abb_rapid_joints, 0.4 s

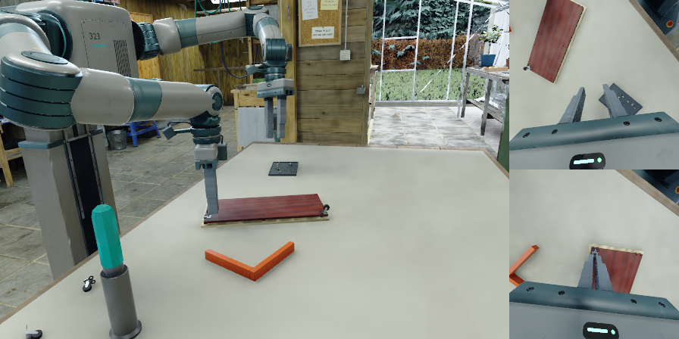R joints 74 40 -95 117 -108 82 -122, 504 -172 806, 0 0 -100, -35 93 0, 7. L joints 102 43 -116 112 -85 59 -58, 565 174 914, 3 -21 -98, -83 54 -14, 44. Torso joints 706. Base. Camera 882 -897 1156, -33 89 -30, 94 33 -5
T_ROB_R: MoveAbsJ [74.1,40.4,-95.0,117.2,-108.1,82.0,-122.3], vmax, fine, tool0;
T_ROB_R: g_MoveTo 6.6;
T_ROB_L: MoveAbsJ [102.5,42.7,-115.9,112.5,-84.7,58.9,-57.8], vmax, fine, tool0;
T_ROB_L: g_MoveTo 43.8;
Set_torso [706.1];
Set_base [0.0,0.0,0.0];

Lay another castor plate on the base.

T_ROB_R: MoveAbsJ [73.5,40.5,-95.3,117.0,-108.7,81.6,-122.4], vmax, fine, tool0;
T_ROB_R: g_MoveTo 0.0;
Set_base [0.0,0.1,0.0];
